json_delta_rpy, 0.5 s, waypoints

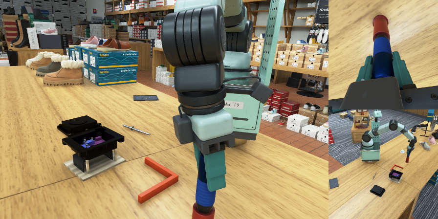R 59 529 165, -19 -9 -98, 40 -92 0, 34. Camera 81 870 389, 17 -93 -32, -98 -19 4

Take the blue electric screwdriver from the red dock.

{"arm": {"position": {"x": -0.7, "y": 0.7, "z": 40.3}, "rotation": {"roll": 0.2, "pitch": 0.0, "yaw": -0.2}, "grip": 0.25}}
